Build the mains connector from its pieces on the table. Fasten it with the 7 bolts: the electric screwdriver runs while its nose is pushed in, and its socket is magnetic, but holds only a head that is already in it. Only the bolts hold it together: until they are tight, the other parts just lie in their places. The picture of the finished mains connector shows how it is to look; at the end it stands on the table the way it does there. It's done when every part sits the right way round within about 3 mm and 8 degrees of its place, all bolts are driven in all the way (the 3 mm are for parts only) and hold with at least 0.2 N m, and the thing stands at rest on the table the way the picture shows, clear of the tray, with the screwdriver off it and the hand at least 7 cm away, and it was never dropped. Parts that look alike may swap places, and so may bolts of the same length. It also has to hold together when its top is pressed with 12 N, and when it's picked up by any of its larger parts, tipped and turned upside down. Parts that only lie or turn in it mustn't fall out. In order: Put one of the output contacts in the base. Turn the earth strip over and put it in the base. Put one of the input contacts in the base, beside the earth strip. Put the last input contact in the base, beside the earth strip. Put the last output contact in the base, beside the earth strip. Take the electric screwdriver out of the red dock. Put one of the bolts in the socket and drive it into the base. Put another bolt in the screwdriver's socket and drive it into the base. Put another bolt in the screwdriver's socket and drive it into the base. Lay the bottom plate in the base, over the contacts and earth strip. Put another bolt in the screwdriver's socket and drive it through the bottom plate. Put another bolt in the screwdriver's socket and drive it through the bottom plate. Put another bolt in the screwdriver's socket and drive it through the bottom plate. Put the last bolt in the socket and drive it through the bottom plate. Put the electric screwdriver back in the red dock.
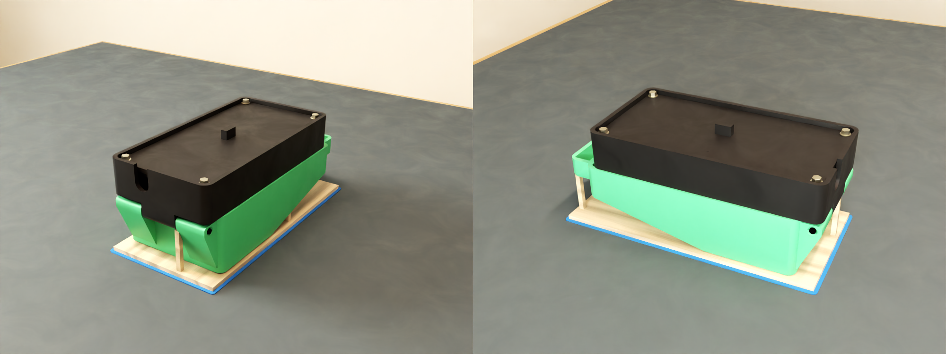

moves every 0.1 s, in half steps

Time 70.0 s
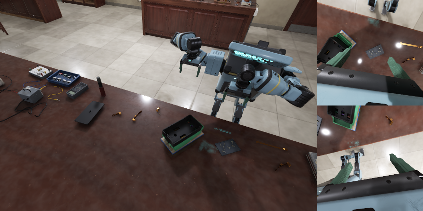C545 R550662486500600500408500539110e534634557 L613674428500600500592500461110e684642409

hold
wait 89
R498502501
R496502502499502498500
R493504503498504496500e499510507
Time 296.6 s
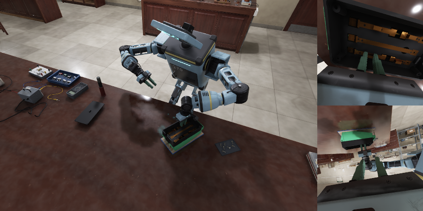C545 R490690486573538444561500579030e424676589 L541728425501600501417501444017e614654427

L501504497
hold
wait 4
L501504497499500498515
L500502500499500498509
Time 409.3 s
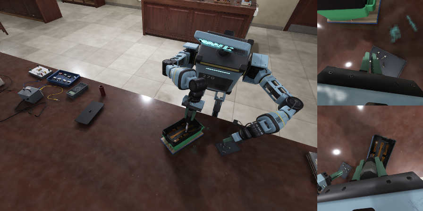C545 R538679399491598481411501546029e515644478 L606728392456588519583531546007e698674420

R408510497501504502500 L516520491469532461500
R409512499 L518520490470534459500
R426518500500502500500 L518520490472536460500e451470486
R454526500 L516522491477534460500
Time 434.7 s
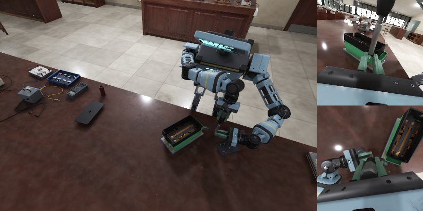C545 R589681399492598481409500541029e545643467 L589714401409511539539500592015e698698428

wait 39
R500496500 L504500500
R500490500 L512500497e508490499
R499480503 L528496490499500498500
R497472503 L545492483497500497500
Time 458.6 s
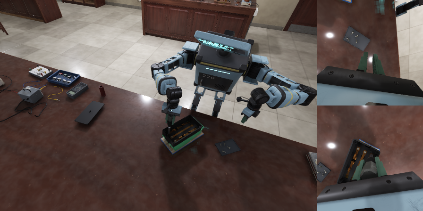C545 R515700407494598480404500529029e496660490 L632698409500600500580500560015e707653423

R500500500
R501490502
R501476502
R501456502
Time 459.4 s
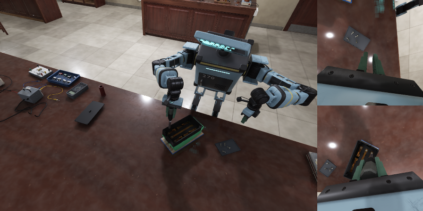C545 R515682407494598480404500529029e498652489 L632698409500600500580500560015e707653423

R501454502
R500468500
R500484500
hold
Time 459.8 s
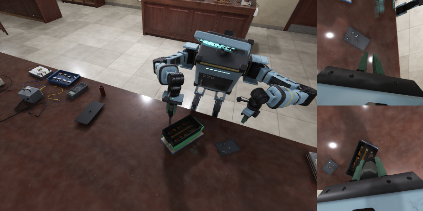C545 R515677407494598480404500529029e500648488 L632698409500600500580500560015e707653423

hold
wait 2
B500497499
B501493497
B501488495
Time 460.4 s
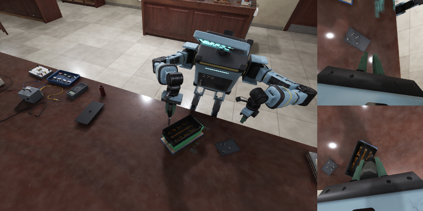C545 R513677408494598480404500530029e498648489 L630698410500600500580500560015e705653423

B501483493
B502478491
B502474489
B502471488
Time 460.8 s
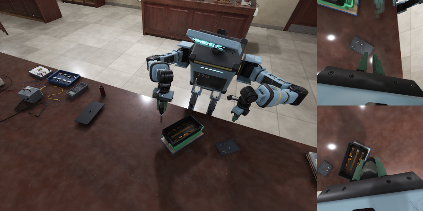C545 R501677414494598481405500532029e488648495 L618698412500600501582500558015e694653424

B502469487
B503466486
B503464485
B503463484
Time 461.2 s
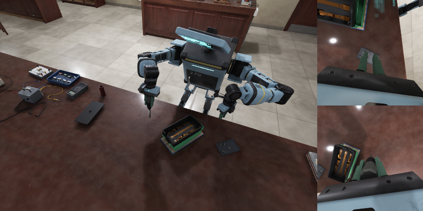C545 R479677425493598481407500537029e473648506 L596698418500600501584500554015e675653426

B502463484
B502464484
B503465485
B503466486
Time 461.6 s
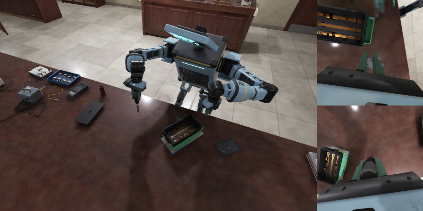C545 R459677437492598481409500541029e456648519 L576698425500600500587500550015e654653428

B502468487
B502471488
B502475489
B502479491
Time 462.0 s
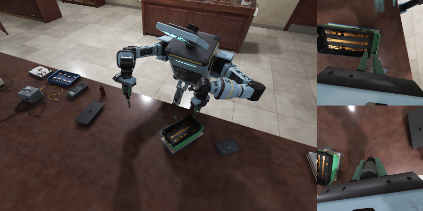C545 R445677446491598481410501544029e443648529 L561698430500600500588500547015e638653432

B501483493
B501487495
B501492496
hold
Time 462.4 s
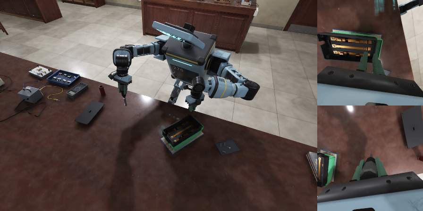C545 R438677451491598482411501545029e438648534 L553698433500600500589500545015e630653433

B501497499
B502493497
B503488495
B504483493
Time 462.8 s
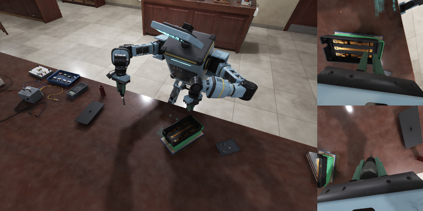C545 R435677453491598482411500546029e435648536 L551698434500600501590500544015e627653434

B506478491
B507474489
B508470487
B509467486
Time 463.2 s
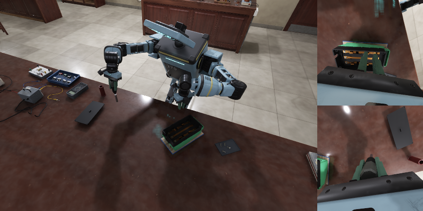C545 R418677462490598482413500550029e423648544 L533698439500600501591500541015e612653435

B509466485
B509464485
B509463485
B510463485
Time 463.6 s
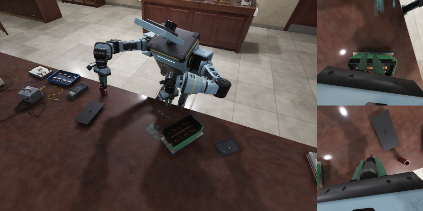C545 R401677473489598483415500553029e407648556 L514698445500600501593500537015e590653439

B510464484
B509465485
B508467486
B508470487
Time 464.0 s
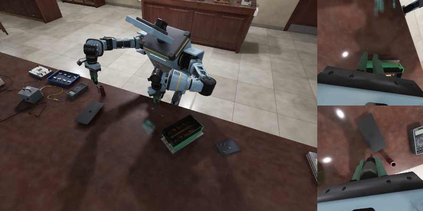C545 R381677486489598483418500557029e392648568 L494698452500600500594500533015e570653443

B507474488
B506477490
B505481492
B504486494
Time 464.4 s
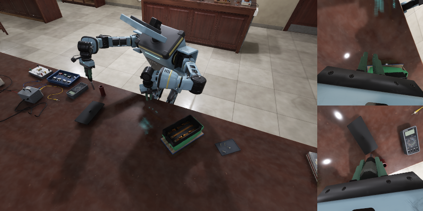C545 R368677496488598483420500560029e382648577 L479698459500600500595500530015e556653446

B503491496
hold
B501497499
B503494497
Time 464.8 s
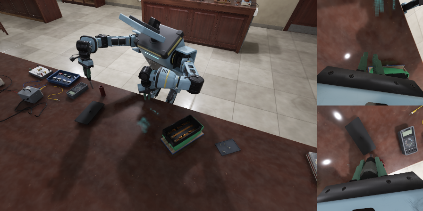C545 R366677497488598484420500560029e379648579 L477698460500600501596500529015e552653447

B505488494
B508483492
B511478490
B513473488
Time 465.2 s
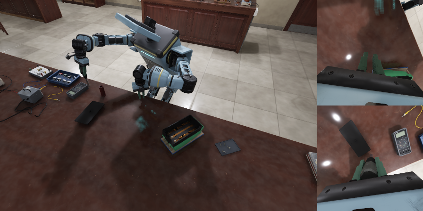C545 R357677503488598484421500562029e372648584 L467698463500600500596500527015e542653448

B514470486
B515468485
B516465483
B516464483
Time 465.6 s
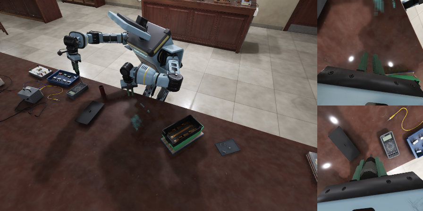C545 R336677517487598484425500566029e357648596 L444698471500600501598500522015e521653452

B516464483
B517464483
B517464483
B516466484
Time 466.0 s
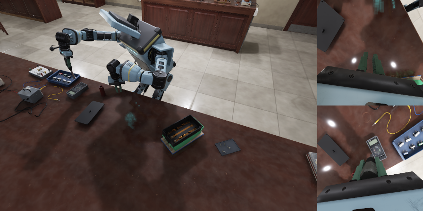C545 R316677531486598485428500570029e342648609 L421698480500600500599500517015e497653457

B514469485
B512473487
B511477489
B509481491
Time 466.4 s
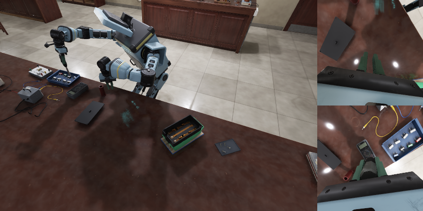C545 R302677543486598486431500572029e330648620 L405698488500600500599500513015e479653462

B507486493
B504491496
hold
hold
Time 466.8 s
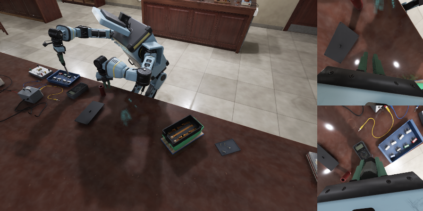C545 R298677546485598486432500573029e326648625 L401698490500600500599500512015e473653464

hold
hold
hold
hold
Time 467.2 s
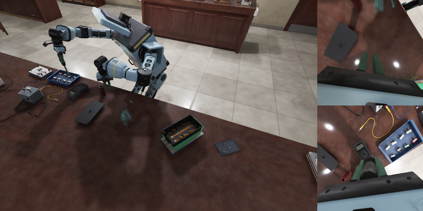C545 R299677546485598486432500573029e326648624 L401698490500600500599500512015e473653464

hold
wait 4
L500500500500500500528
L491504495500492500500
L479510487500484500500
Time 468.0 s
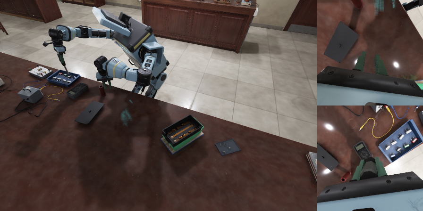C545 R299677546485598486432500573029e326648624 L401698489500600500599500514034e473654464

L461522479498470501500
L445532471498456501500
L435538464498448501500
L434542461498444501500
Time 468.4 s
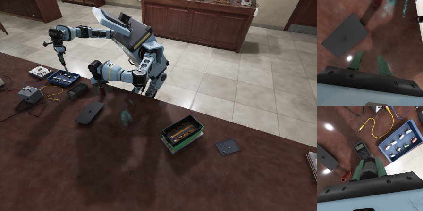C545 R299677546485598486432500573029e326648624 L390704483500600500590500543043e464656465

L434542461496444502500
L432540461497444503500
L428540463497442503500e441510518
L428542463497442503500
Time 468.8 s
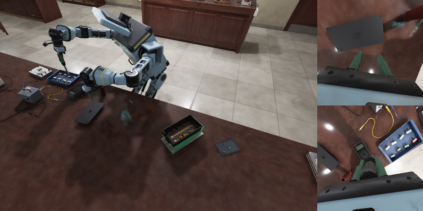C545 R299677546485598486432500573029e326648624 L375714475500600498564501577043e451659469

L433544463497448503500
L441544464497454503500
L461550475497466503500
L477550486499482503500
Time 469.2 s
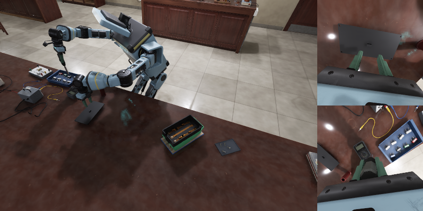C545 R299677546485598486432500573029e326649624 L363722469500600497537503593043e440664474

L489542494498492501500
L495528498
L500514500
L500504500
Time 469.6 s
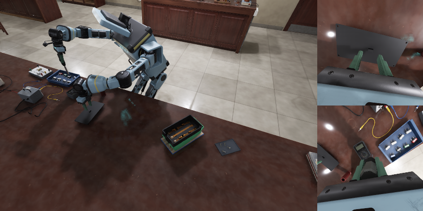C545 R299677546485598486432500573029e326649624 L361730467499600496531504595043e438668475

hold
hold
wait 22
L500500500500500500486
L500506500501500502500
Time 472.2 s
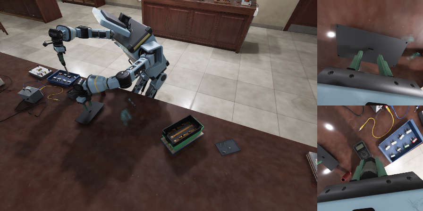C545 R299677546485598486432500573029e326649624 L361730467499600496531504595038e438668475

L500516500
L502528499
L501538502503500501500
L499538503
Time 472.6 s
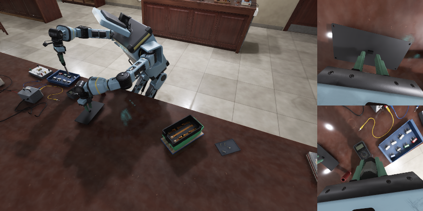C545 R299677546485598486432500573029e326649624 L361736468498600497531504595029e438671476

L500532500
L502524499
L499514498
L500506500
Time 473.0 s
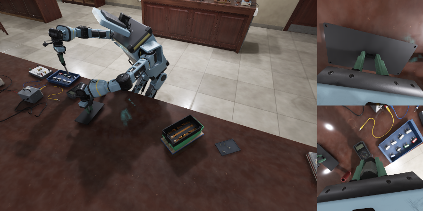C545 R299677546485598486432500573029e326649624 L361741467498600497531503595029e438673476

hold
hold
hold
L500500500500498500470
hold
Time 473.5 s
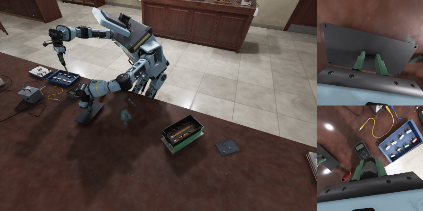C545 R299677546485598486432500573029e326649624 L361742468498600497531503595029e438673476

L500500500500500500500
hold
hold
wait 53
L500496500
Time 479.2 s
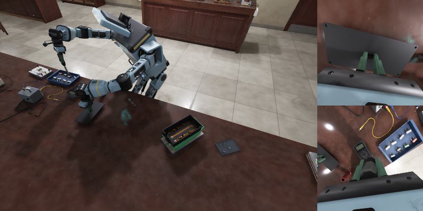C545 R299677546485598486432500573029e326649624 L361742467498600497531503595017e438673476

L500490500
L502478499
L502466499
L500452500
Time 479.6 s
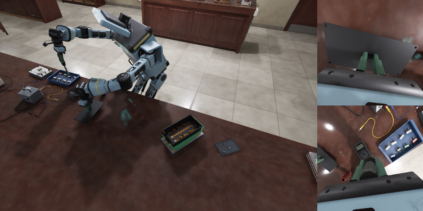C545 R299677546485598486432500573029e326649624 L361736467498600497531503595017e438671475

L499438498
L499424498
L499410498
L500404500
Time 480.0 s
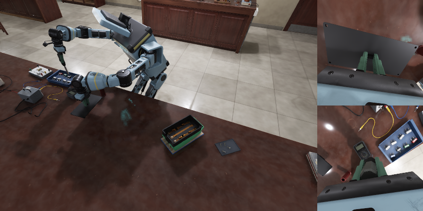C545 R299677546485598486432500573029e326649624 L361722467498600497531503595017e439664475

L502406499
L503422501
L501448502
L501472502
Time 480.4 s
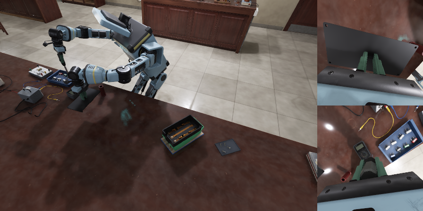C545 R299677546485598486432500573029e326649624 L361705467498600497531503595017e439656475

hold
hold
hold
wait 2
B498504503
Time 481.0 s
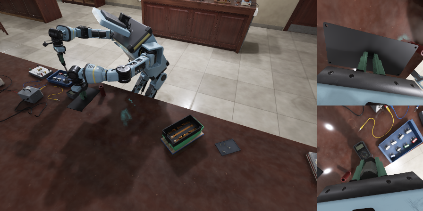C545 R299677546485598486432500573029e326649624 L361704467498600497531503595017e439656475

B496509507
B494515511
B491520515
B489525519
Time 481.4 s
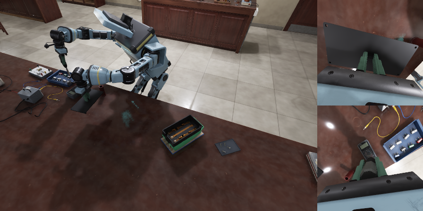C545 R306677538486598485429500571029e331649617 L371704461498600497528503596017e449656471

B487528522
B486531524
B484533525
B484535526
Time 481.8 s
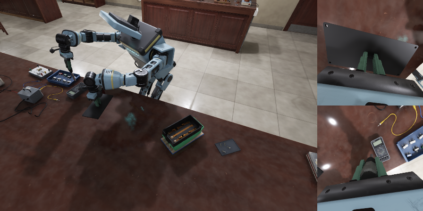C545 R324677521487598484425500566029e344649601 L395704449498600497521503598017e471656464

B483536527
B484535527
B484534526
B485532525
